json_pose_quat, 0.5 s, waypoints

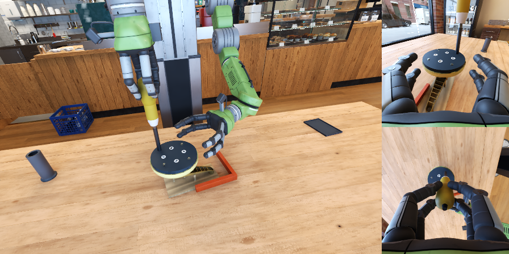R 568 -106 294, 0 1 -100, -99 13 1, 8, tips 19 -12 145, 18 12 144, -18 11 144, -18 -12 144. L 555 -10 134, 49 -86 -11, -87 -50 0, 110, tips 19 63 147, 18 -63 147, -18 -62 147, -18 62 147. Base. Camera 971 -53 437, -84 8 -53, 14 99 -7
{"right": {"position": [0.568, -0.106, 0.294], "rotation": [0.003, -0.661, 0.750, 0.006], "gripper": 0.008, "thumb": [0.019, -0.012, 0.145], "index": [0.018, 0.012, 0.144], "middle": [-0.018, 0.011, 0.144], "ring": [-0.018, -0.012, 0.144]}, "left": {"position": [0.555, -0.010, 0.134], "rotation": [0.334, 0.643, -0.374, 0.579], "gripper": 0.110, "thumb": [0.019, 0.063, 0.147], "index": [0.018, -0.063, 0.147], "middle": [-0.018, -0.062, 0.147], "ring": [-0.018, 0.062, 0.147]}, "base": [0.000, 0.000, 0.000]}

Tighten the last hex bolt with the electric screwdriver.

{"right": {"position": [0.575, -0.094, 0.294], "rotation": [-0.040, -0.661, 0.749, -0.007], "gripper": 0.000, "thumb": [0.017, 0.001, 0.139], "index": [0.026, -0.008, 0.134], "middle": [-0.010, -0.007, 0.135], "ring": [-0.011, 0.010, 0.132]}, "left": {"position": [0.556, -0.010, 0.134], "rotation": [0.334, 0.644, -0.374, 0.578], "gripper": 0.109, "middle": [-0.018, -0.063, 0.147], "ring": [-0.018, 0.063, 0.147]}}
